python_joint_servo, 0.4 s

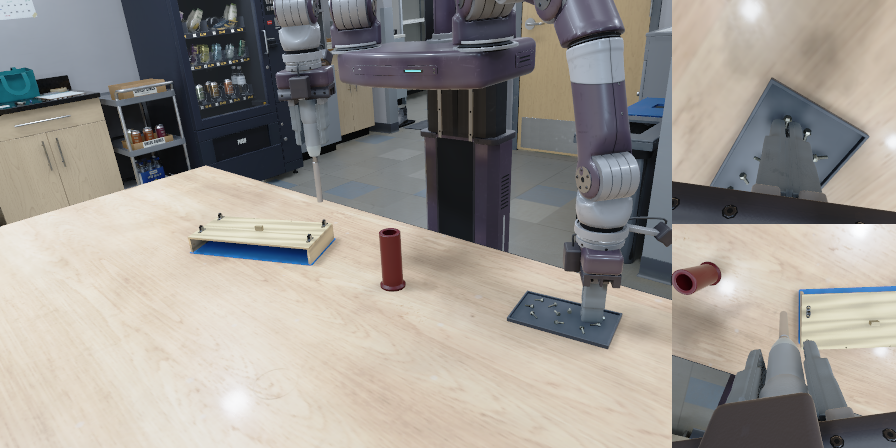R joints -34 26 50 54 0 51 0, 446 69 274, -1 0 -100, 56 -83 0, 35. L joints 54 82 7 72 0 19 -114, 317 546 15, 0 0 -100, 87 50 0, 1. Torso joints 831. Base. Camera 1031 804 487, -59 -70 -39, -73 67 -10
right.servo_j([-0.587, 0.448, 0.870, 0.943, 0.001, 0.882, -0.005])
right.gripper.move(0.035)
left.servo_j([0.947, 1.435, 0.117, 1.255, -0.006, 0.335, -1.988])
left.gripper.move(0.001)
torso.move(0.831)
base.move(0.000, 0.000, 0.000)

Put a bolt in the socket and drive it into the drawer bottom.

right.servo_j([-0.583, 0.444, 0.871, 0.945, 0.009, 0.882, -0.010])
right.gripper.move(0.000)
left.servo_j([0.949, 1.430, 0.118, 1.259, -0.005, 0.334, -1.990])
left.gripper.move(0.000)
